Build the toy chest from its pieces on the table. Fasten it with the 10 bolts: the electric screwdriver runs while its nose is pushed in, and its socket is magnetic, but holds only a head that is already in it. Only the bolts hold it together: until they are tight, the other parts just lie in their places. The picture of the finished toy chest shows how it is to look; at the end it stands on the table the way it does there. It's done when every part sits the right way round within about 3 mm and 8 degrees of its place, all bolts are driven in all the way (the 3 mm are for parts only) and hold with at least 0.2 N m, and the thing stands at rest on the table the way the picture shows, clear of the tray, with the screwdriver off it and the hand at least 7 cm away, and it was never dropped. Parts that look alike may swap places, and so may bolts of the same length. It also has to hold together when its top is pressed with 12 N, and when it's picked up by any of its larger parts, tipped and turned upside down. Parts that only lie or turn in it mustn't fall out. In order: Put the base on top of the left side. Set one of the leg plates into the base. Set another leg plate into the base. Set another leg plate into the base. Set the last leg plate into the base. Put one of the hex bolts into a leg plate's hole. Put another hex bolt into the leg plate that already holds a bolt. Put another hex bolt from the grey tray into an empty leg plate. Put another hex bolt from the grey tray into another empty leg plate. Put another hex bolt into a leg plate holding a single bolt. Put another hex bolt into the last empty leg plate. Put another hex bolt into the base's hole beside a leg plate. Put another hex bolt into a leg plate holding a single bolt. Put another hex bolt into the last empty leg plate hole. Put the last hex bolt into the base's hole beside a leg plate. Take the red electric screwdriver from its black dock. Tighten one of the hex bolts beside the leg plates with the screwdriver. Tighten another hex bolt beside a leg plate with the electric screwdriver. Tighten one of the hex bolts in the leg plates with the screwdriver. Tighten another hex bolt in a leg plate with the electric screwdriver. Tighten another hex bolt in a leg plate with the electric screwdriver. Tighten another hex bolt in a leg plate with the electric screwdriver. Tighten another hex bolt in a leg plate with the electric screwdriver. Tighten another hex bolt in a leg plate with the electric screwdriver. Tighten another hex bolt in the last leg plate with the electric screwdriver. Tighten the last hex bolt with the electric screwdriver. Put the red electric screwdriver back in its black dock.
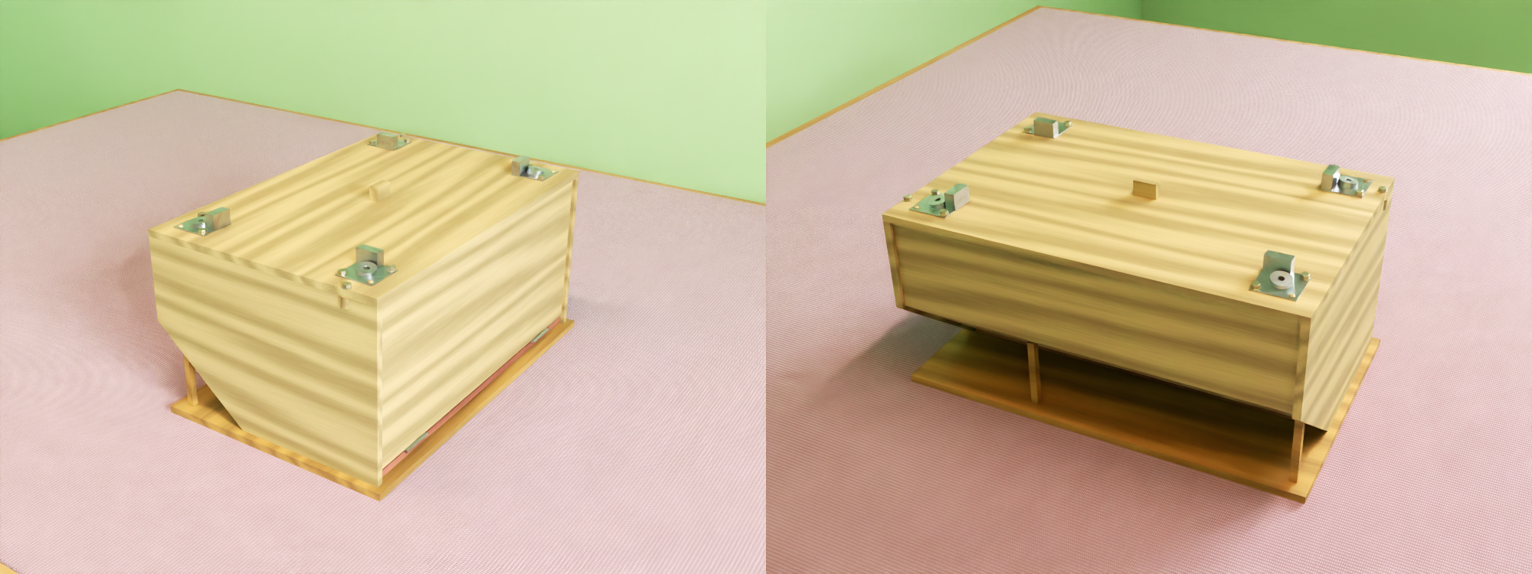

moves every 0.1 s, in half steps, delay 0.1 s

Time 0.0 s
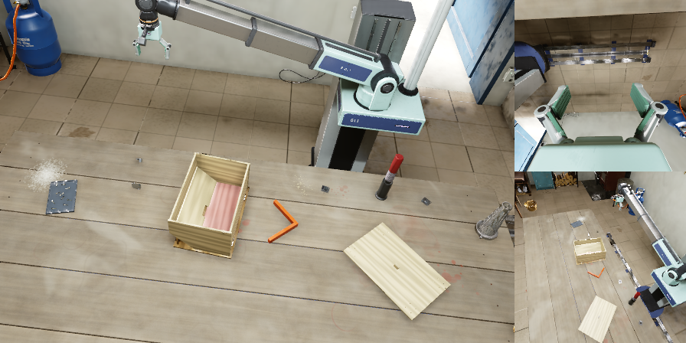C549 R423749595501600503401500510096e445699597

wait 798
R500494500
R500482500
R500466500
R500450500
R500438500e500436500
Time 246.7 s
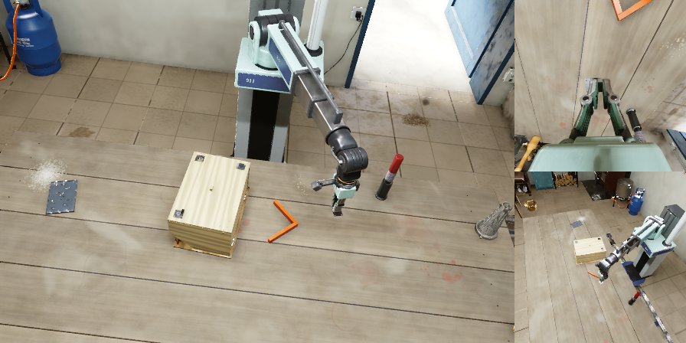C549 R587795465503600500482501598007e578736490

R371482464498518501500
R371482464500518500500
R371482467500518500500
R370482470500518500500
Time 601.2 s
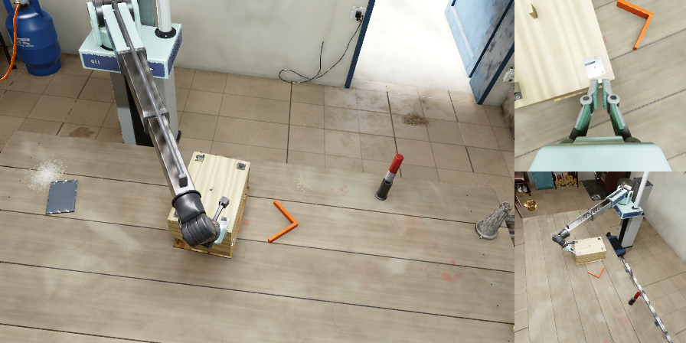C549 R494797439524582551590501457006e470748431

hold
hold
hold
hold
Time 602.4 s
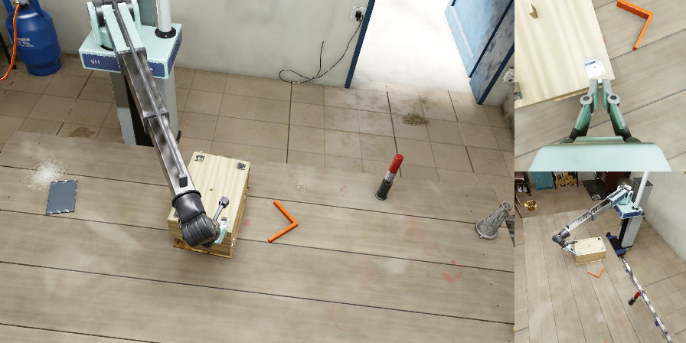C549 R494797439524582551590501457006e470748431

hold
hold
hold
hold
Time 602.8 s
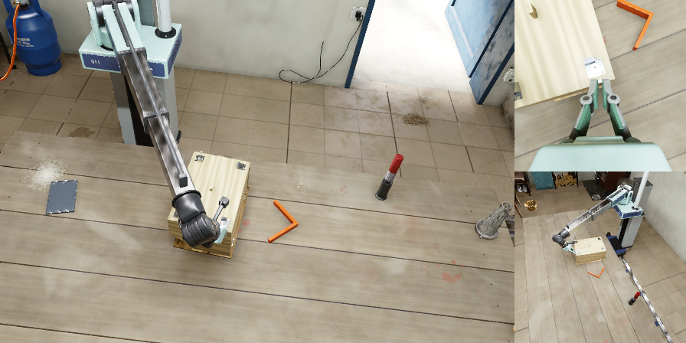C549 R494797439524582551590501457006e470748431

hold
hold
hold
hold
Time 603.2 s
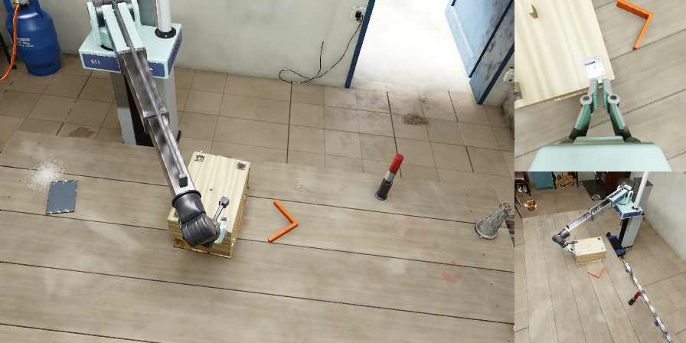C549 R494797439524582551590501457006e470748431

hold
hold
hold
hold
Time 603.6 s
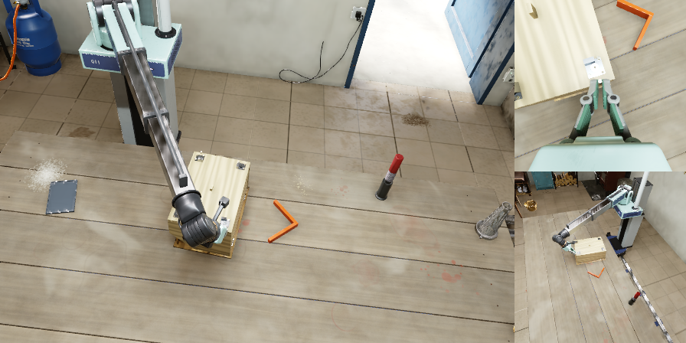C549 R494797439524582551590501457006e470748431

hold
hold
hold
hold
hold
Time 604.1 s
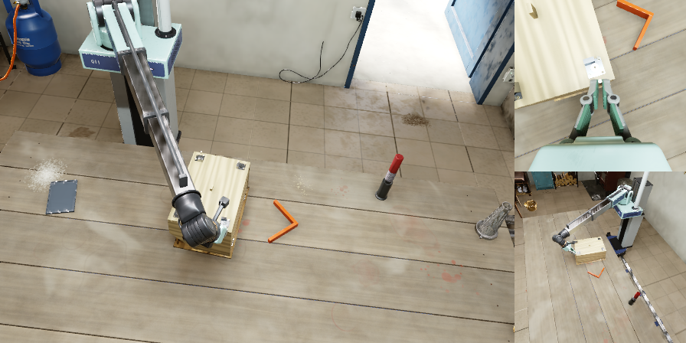C549 R494797439524582551590501457006e470748431

hold
hold
hold
hold
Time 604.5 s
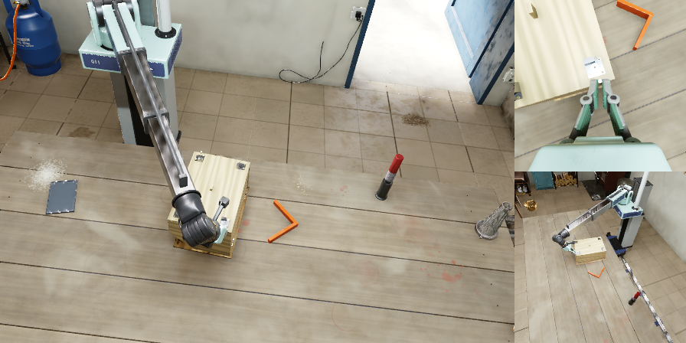C549 R494797439524582551590501457006e470748431

hold
hold
hold
hold
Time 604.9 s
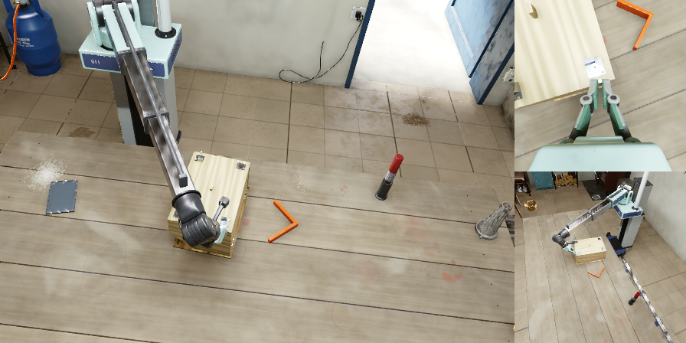C549 R494797439524582551590501457006e470748431

hold
hold
hold
hold
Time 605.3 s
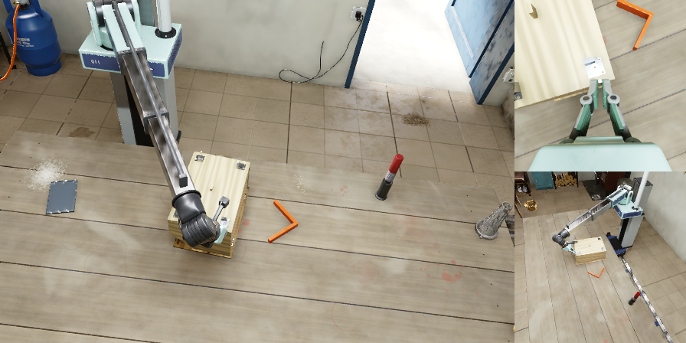C549 R494797439524582551590501457006e470748431

hold
hold
hold
hold
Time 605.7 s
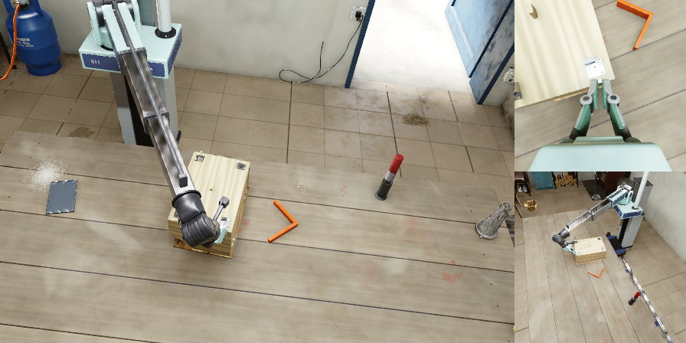C549 R494797439524582551590501457006e470748431

hold
hold
hold
hold
hold
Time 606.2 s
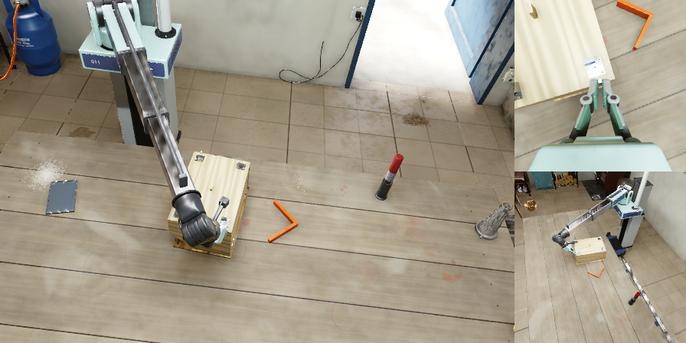C549 R494797439524582551590501457006e470748431

hold
hold
hold
hold
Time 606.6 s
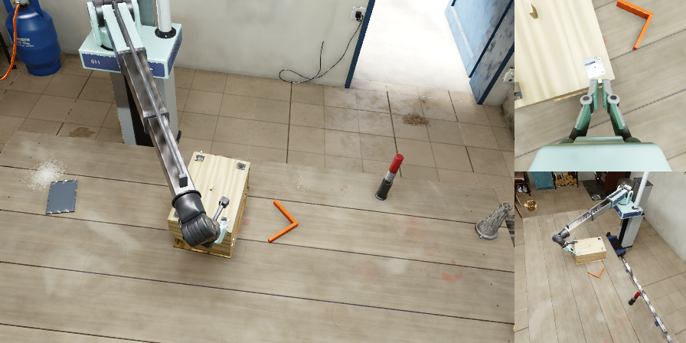C549 R494797439524582551590501457006e470748431

R500500500500500500514
R500500500500500500508
hold
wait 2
R500490500
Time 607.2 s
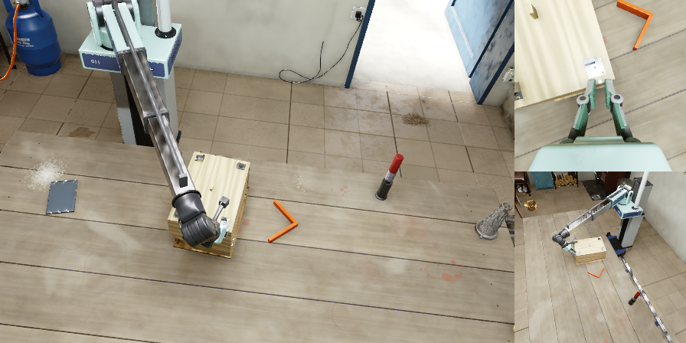C549 R494797439524582551590501457014e470747431

R500476500
R500454500
R500440500
R502434499
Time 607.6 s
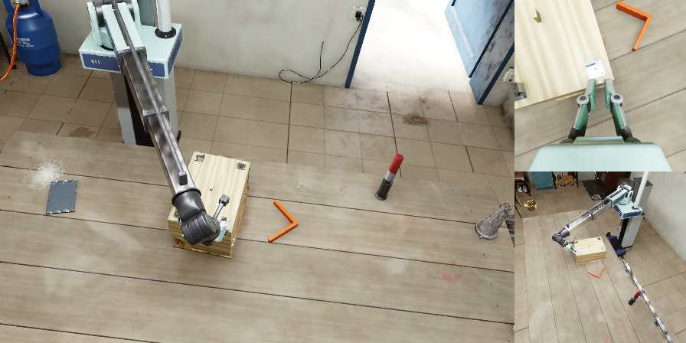C549 R494793439524582551590501457014e470745431

R502436499
R500454500
R500476500
hold
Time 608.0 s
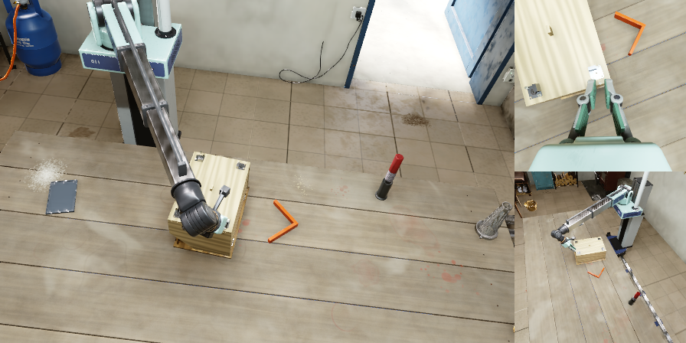C549 R494783439524583551590501457014e471735431

hold
hold
hold
hold
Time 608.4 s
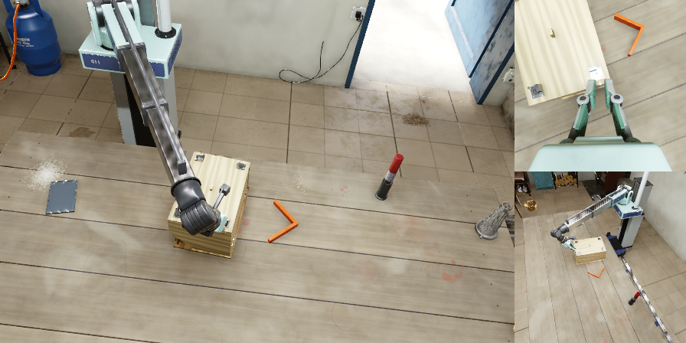C549 R494782439524582551590501457014e471734431

hold
hold
hold
hold
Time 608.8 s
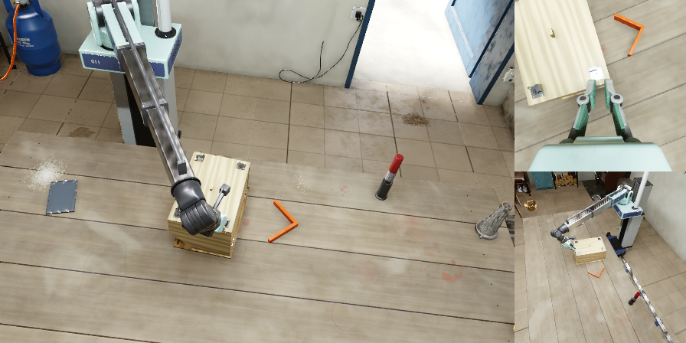C549 R494782439524582551590501457014e471734431

hold
B500502500
B499511500
B499525500
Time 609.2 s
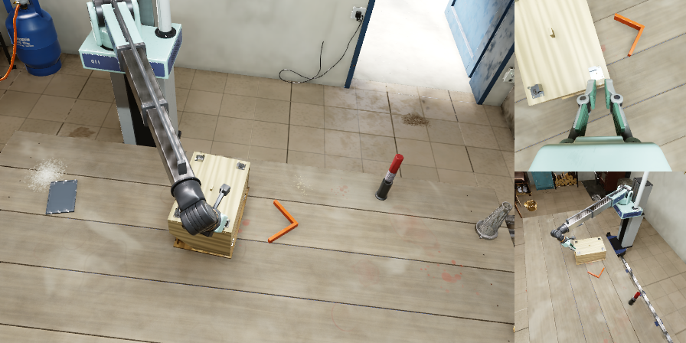C549 R494782439524582551590501457014e471734431

B500540500
B500552500
B499559499
B499562499
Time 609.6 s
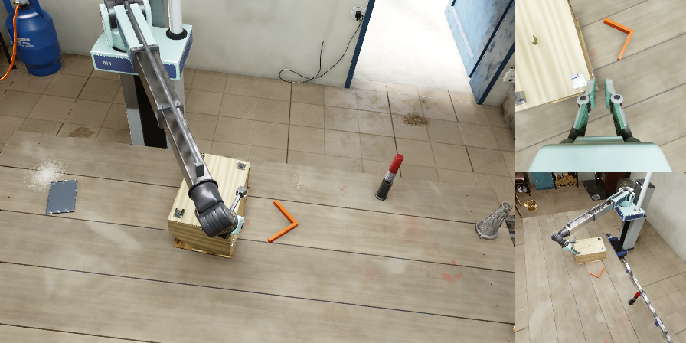C549 R512782438524582551590501456014e492734429

B499561499
B499556500
B500546500
B500534500
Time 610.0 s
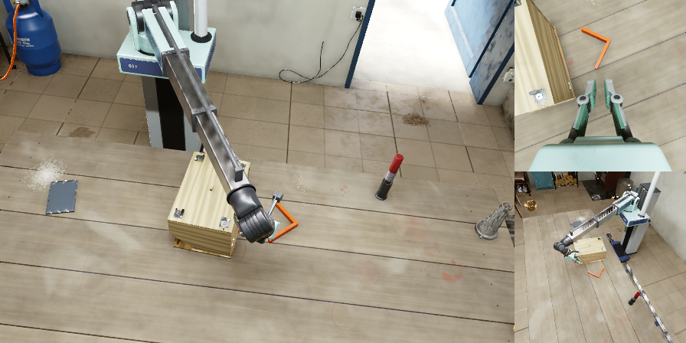C549 R537782436524582551590501456014e515734427

B499519500
hold
hold
hold
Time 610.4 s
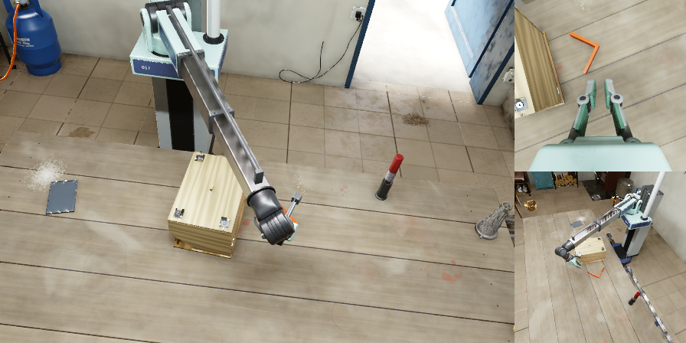C549 R544782435524582551590501457014e520734427

hold
hold
hold
hold
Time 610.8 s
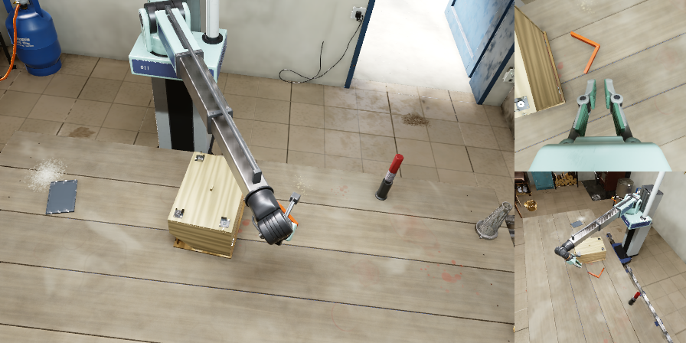C549 R543782435524582551590501456014e520734427

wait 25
R505490504
R514472512498500501511
R535458529497500502500
R559452549491502504522
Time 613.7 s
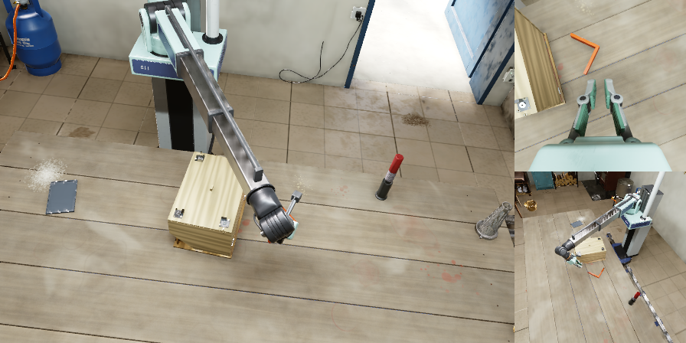C549 R545778437524583551590501456015e522731429

R582458567487502507500
R596464579484502509510
R600470586484502509500
R605478585484502509506
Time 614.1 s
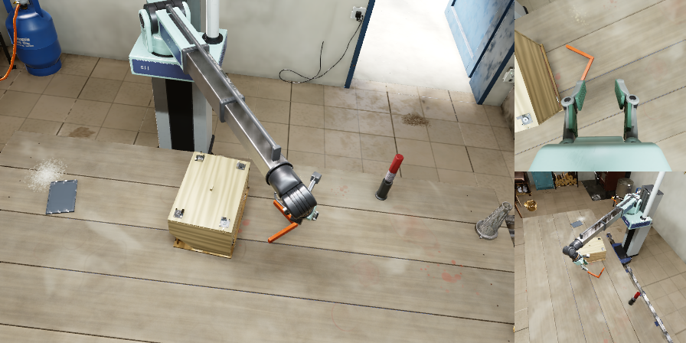C549 R558772447521587545589502455047e532724439

R607482584483502507500
R609484584481504508500
R609488584481504508500
R609490584483504510500
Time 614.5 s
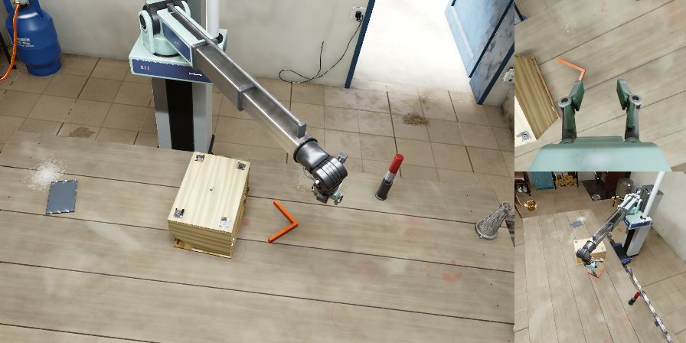C549 R576769461517592535589502454056e550718457

R608492585484502509500
R603494586484502509500
R602496587483502507500
R603498586483502507500
